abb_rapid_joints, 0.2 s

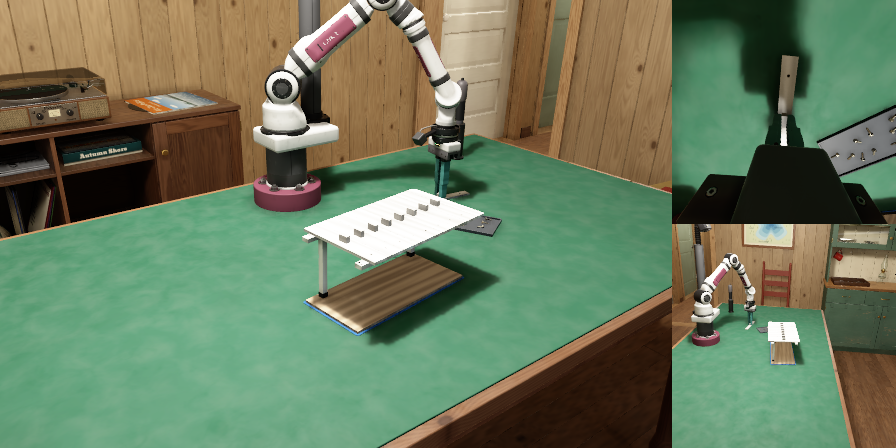R joints -55 42 108 -9 34 -36, 222 318 20, 0 0 -100, 99 -14 0, 7. Camera 1231 -710 570, -75 52 -41, 57 82 0
MoveAbsJ [-55.3,42.4,107.9,-9.2,34.3,-35.7], vmax, fine, tool0;
g_MoveTo 6.9;

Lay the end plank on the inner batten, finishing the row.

MoveAbsJ [-54.8,40.0,108.5,-9.8,36.5,-36.5], vmax, fine, tool0;
g_MoveTo 0.0;
